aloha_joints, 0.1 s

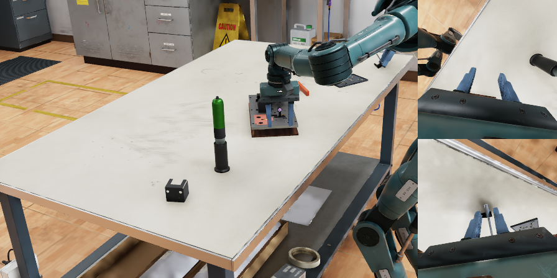R joints 47 75 -98 35 -17 59 73, 346 -674 26, 39 28 -88, -59 81 0, 27. L joints 63 74 -78 118 -104 81 -16, 368 328 132, 0 0 -100, 87 49 -1, 50. Torso joints 423. Base. Camera -280 1661 776, 51 -75 -42, -84 -53 -7
[1.092, 1.292, -1.364, 2.062, -1.807, 1.411, -0.281, 0.46, 0.829, 1.311, -1.707, 0.610, -0.305, 1.032, 1.281, 0.24, 0.423, 0.000, 0.000, 0.000]

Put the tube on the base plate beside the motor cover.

[1.092, 1.292, -1.364, 2.062, -1.807, 1.411, -0.281, 0.46, 0.824, 1.302, -1.706, 0.605, -0.301, 1.027, 1.280, 0.24, 0.423, 0.000, 0.000, 0.000]
